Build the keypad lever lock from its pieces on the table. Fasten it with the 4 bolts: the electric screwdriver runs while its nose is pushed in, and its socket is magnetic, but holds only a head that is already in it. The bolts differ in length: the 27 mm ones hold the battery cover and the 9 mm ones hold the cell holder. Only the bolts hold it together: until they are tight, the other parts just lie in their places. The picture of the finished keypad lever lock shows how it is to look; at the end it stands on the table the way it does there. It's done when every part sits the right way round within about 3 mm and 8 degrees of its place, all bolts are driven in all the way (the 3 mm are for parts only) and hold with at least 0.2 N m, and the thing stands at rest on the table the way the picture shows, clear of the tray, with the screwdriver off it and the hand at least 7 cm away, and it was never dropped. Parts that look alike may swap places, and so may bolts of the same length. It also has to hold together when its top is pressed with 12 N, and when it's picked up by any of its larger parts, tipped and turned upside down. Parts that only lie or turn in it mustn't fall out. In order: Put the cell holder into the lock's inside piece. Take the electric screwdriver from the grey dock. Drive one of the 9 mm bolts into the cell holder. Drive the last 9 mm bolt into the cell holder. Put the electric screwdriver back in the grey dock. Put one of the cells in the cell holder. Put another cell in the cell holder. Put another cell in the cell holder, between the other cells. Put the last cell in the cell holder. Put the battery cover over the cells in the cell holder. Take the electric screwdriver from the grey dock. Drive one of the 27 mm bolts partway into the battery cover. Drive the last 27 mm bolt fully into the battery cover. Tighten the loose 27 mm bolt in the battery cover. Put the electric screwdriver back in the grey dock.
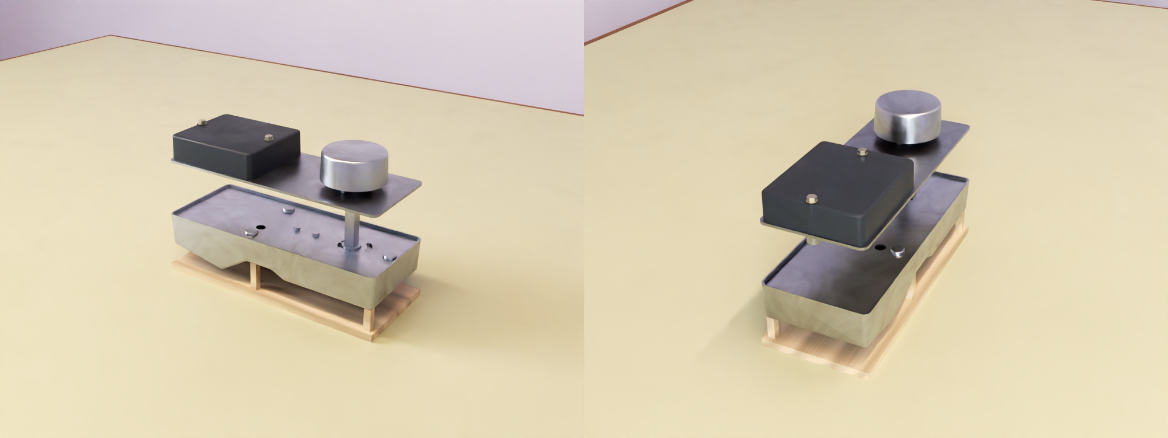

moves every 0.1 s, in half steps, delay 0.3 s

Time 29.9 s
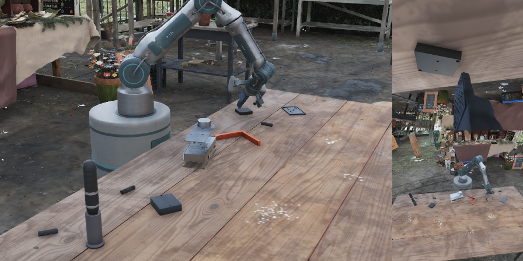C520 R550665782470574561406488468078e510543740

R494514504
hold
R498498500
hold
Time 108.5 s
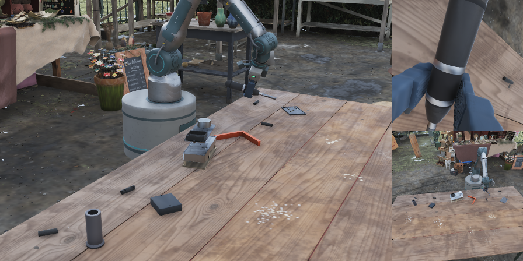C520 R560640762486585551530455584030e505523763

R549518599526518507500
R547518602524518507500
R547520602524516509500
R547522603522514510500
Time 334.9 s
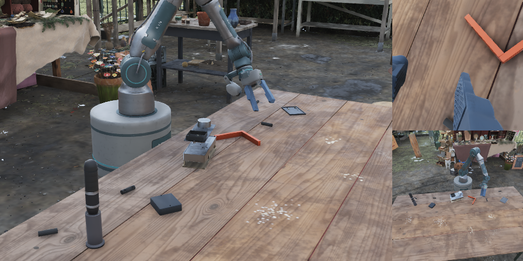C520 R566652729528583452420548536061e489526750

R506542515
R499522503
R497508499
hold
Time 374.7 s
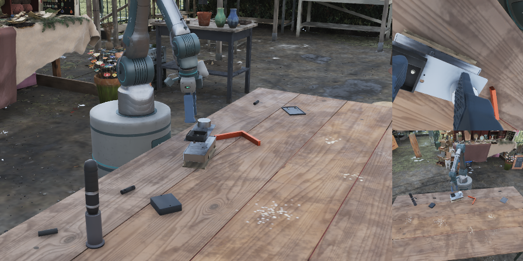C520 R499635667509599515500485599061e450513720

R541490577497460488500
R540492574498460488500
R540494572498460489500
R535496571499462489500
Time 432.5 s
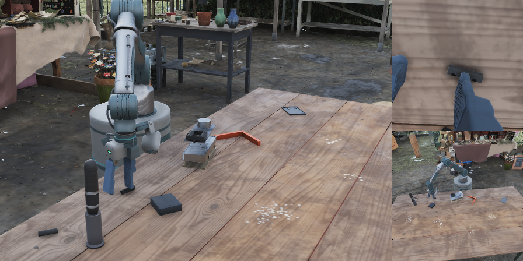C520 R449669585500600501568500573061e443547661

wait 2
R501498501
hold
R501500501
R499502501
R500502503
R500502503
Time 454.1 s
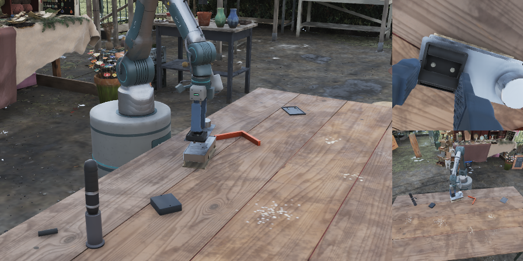C520 R504642649499600500524500597047e460518709

R500508502492500502500
R500506502
hold
R498500500
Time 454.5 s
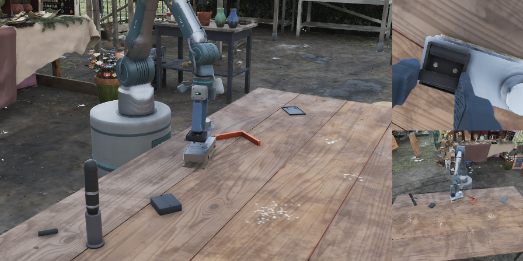C520 R504644648496599489524511596047e460518711

hold
R498498502
hold
hold
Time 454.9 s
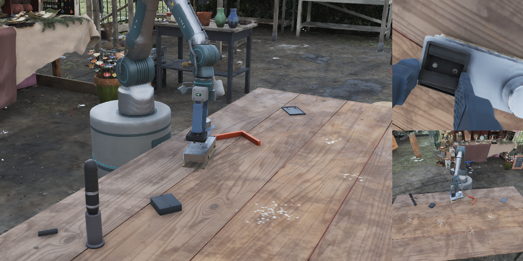C520 R504645648496599489524512596047e461518710

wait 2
R498498502
hold
R499498504
R499498504502500500500
R499498504506500499500
R498498502508500498500
R498498502509500496500
R501498504509500496500
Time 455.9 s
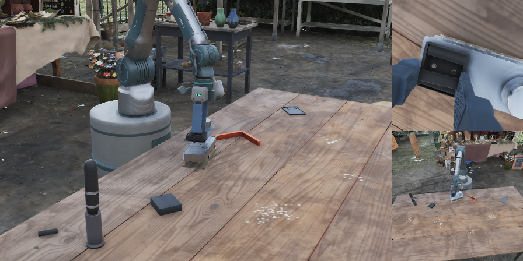C520 R504645649496599490524511597047e461518710

R499498504510500498500
R498498502508500498500
R499498504506500499500
R501500504506500499500
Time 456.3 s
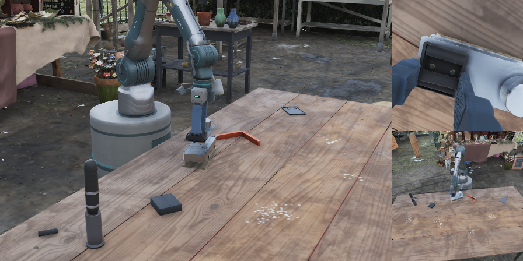C520 R504645649498600497524503597048e461519708

hold
R499502504
hold
R499502504
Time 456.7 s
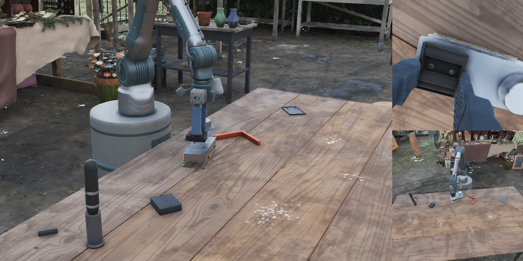C520 R504645649499600501524499597048e461519706

hold
R499498502500500500500
hold
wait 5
R499498502500500500514
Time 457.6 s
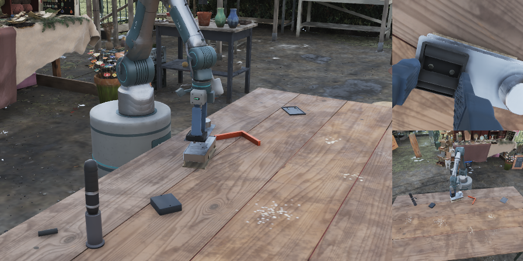C520 R504645649499600501524499597047e461519706

R499498502500500500503
R499498502500500500508
hold
R501498504500500500510
R495486505
R487470507
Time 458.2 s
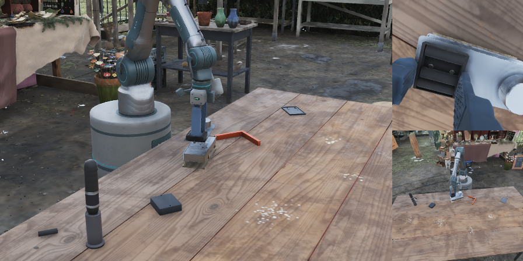C520 R504645649499600501524499597055e461519706

R475462506
R467470508
R471482507
hold
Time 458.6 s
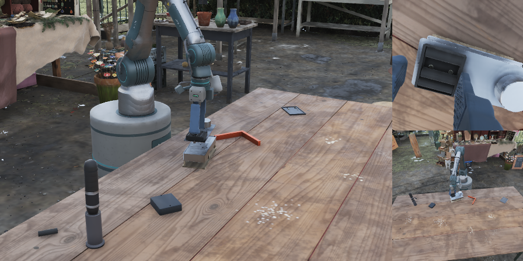C520 R502641650500600501524499597062e458518709

hold
hold
hold
hold
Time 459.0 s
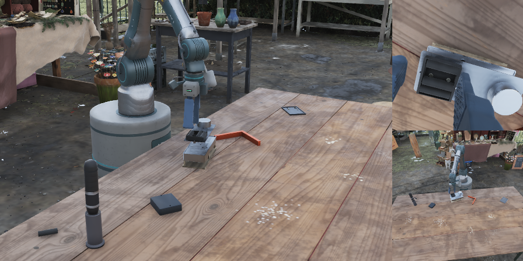C520 R498639650500600501524499597062e456516711

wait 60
B500495500
B500485500
B500472500
B500460500
B500449500
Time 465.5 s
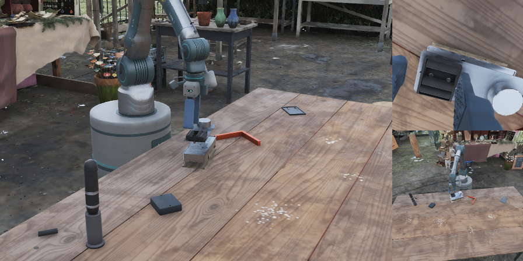C520 R498639650499600501524499597062e455516709

B500440500
B499434500
B499431500
B499431500
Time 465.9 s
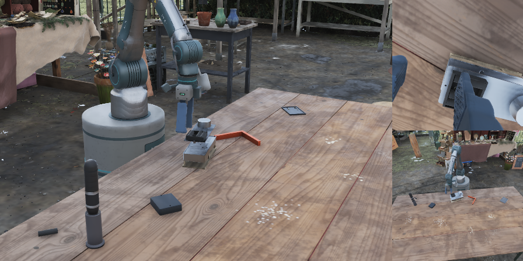C520 R490639635499600501524499597062e445516693

B500433500
R499498502 B500438501
B500445501
B500455500
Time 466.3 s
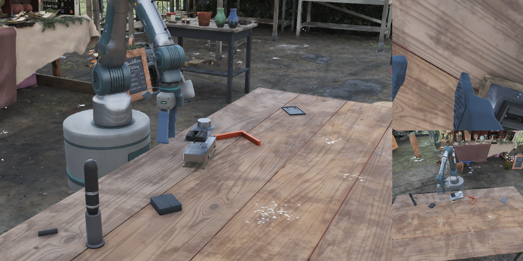C520 R476639610499600501524499597062e432516668

B500466500
B500479500
hold
hold
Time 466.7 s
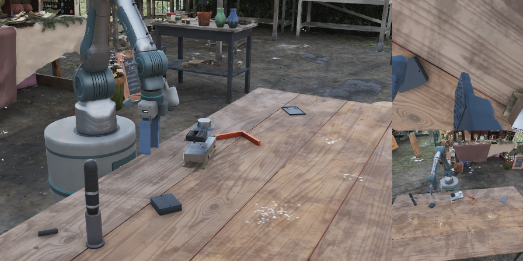C520 R466639592499600502524499597062e423516652

hold
hold
R498498499
hold
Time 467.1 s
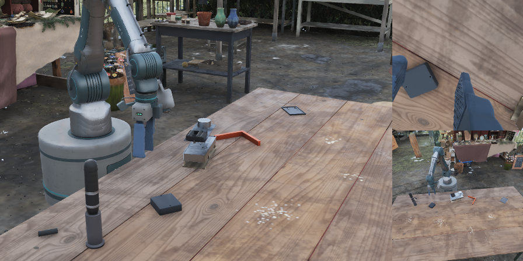C520 R465639589499600501524499597062e422516650

hold
hold
hold
hold
hold
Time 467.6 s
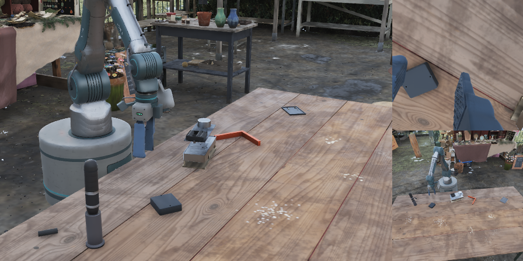C520 R464639589499600501524499597062e422516650

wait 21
R493500498500502500500
R478504487500508500500
R458512472502514500500
R438520455502522501500
R423526440502526501500
R418526436501526502500
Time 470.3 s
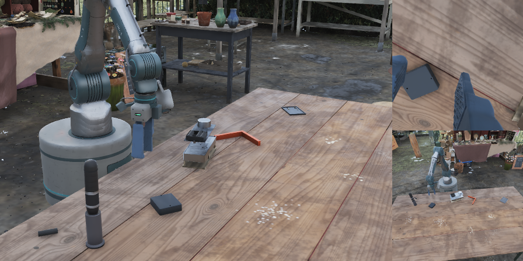C520 R462640587499600502527499596062e421517648

R416524438501526502500
R414524439499526503500
R413526435499526503500
R416528436498524501500
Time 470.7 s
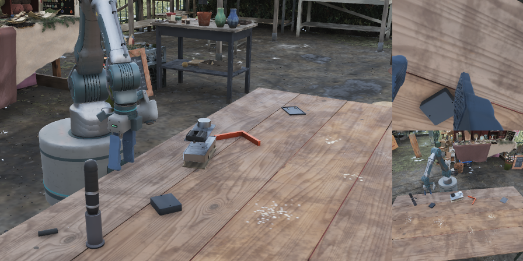C520 R447645575500600504543496590062e418520638

R418526437498524501500
R418524438496522501500
R418524438494522502500
R414526436494520502500
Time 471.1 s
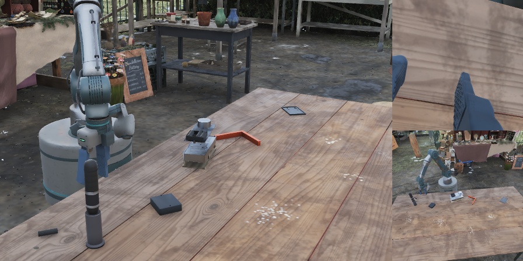C520 R430651562500600505559496581062e413525627

R418528440494520503500
R430536448496516501500
R448542461496512502500
R471544479496506502500
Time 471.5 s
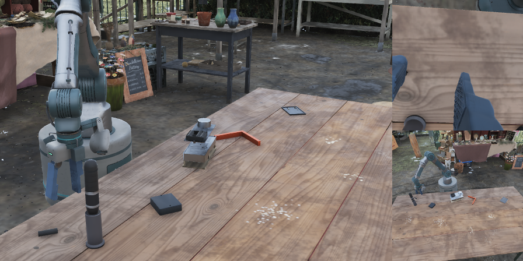C520 R413657549501600503570498571062e406530617

R490536494
R499520502
hold
hold
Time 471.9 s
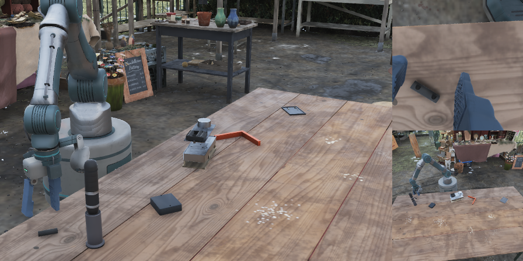C520 R404666542500600501575499566062e403536610

hold
hold
hold
hold
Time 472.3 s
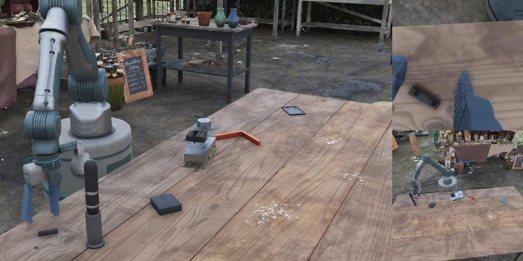C520 R404668542500600500575500566062e403536610

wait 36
R500496497501502498497
R501496487502508494500
R498496475505514491490
R498496462507520488500
R500496454509524484493
R501496452509528484500
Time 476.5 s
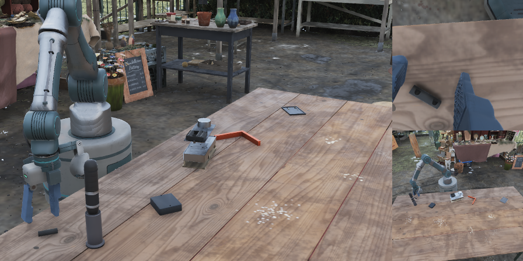C520 R404668540502600502577497563051e402538608

R502496454508528484493
R502496456508526484500
R501498463506522485500
R501506475503514491500
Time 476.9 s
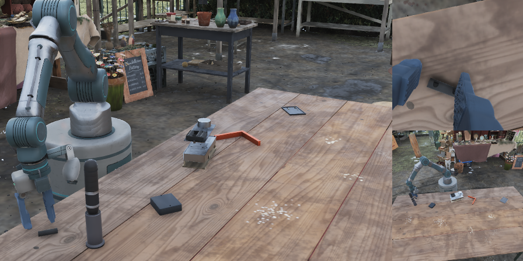C520 R404667531513599507586485548038e399546600

R500508487502508494500
R499506496
R498500501500500500503
R499498504500500500503
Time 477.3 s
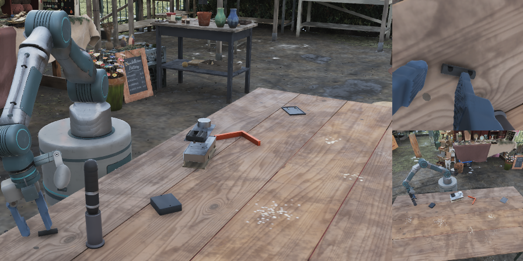C520 R404669524523597509590475535039e396552596

R500496502498500500503
R500498502498500500494
hold
hold
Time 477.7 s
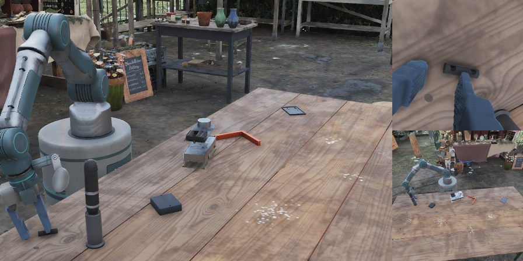C520 R404669523523597509591475534042e396552596

hold
hold
hold
hold
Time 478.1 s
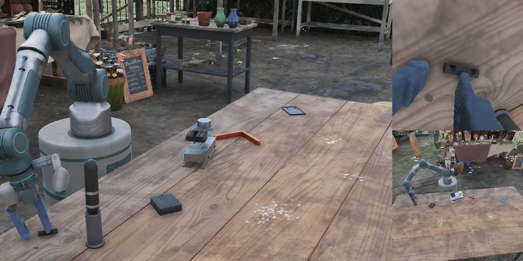C520 R404669523523597509590475535037e396552596

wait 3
R498498501502500500500
R497500503
R497502503
R499502504
hold
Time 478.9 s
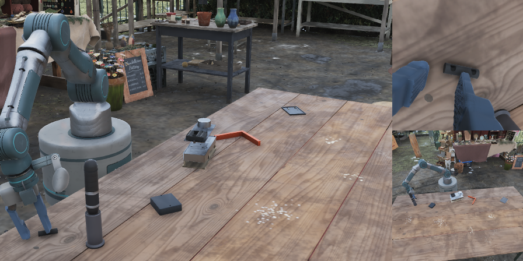C520 R404669523523597510591475534037e396552595

R500500502
R500500502
R498502501
R500496502
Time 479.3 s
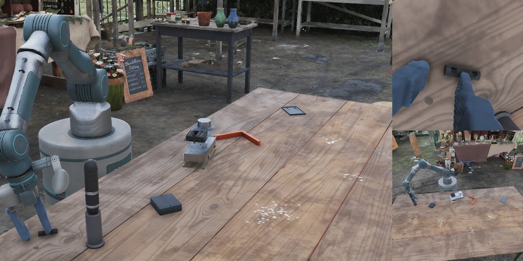C520 R404670524523597510591475534037e396553595

hold
hold
hold
hold
hold
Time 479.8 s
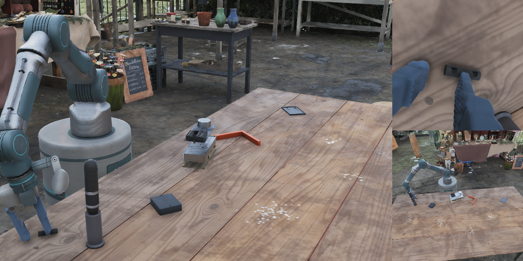C520 R404670524523597510591475534037e396553595

hold
R498498501
R498500501498500501500
R500502502
R500498502500500500500
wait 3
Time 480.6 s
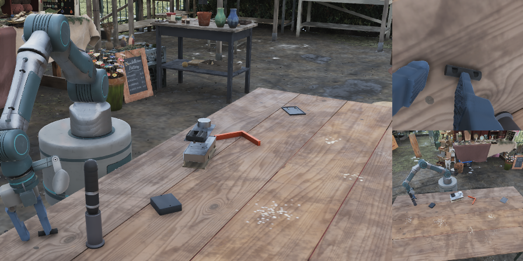C520 R404670523522597509591476535037e396553595

hold
hold
hold
hold
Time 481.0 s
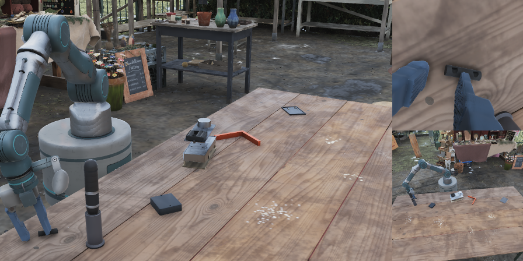C520 R404670523523597509591475534037e396553595

R501498502498498501500
hold
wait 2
R499500504
R498500508
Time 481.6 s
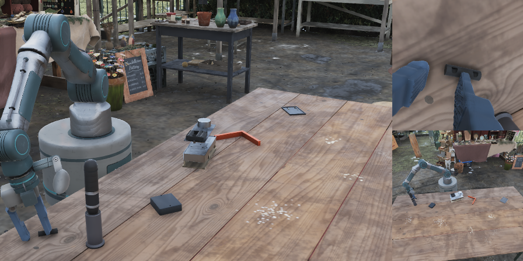C520 R404670523522597509590476536037e396552595

R494500513
R494500515
R494500515
R494498513
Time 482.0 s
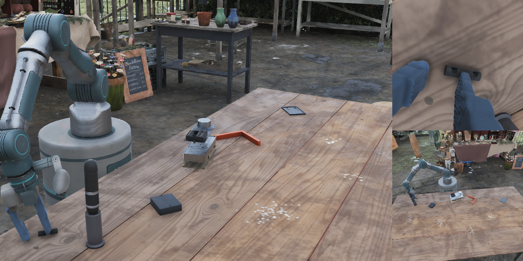C520 R404670524522597509590476535037e396552596

R494498515
R496498514
R496498514
R496498515
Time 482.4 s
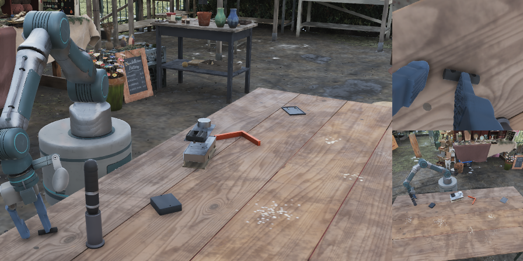C520 R403670527522597509590476535037e395550597

R494500515
R494498515
R494498513
R494500513
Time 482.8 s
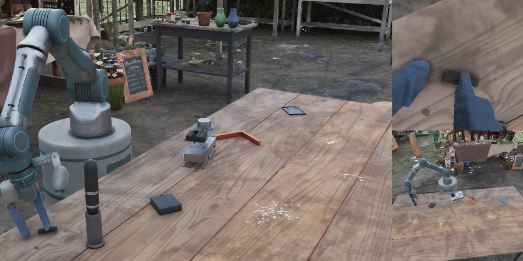C520 R402670529522597509590476535037e395549598

R494498513
R494498515
R496498515
R496500515
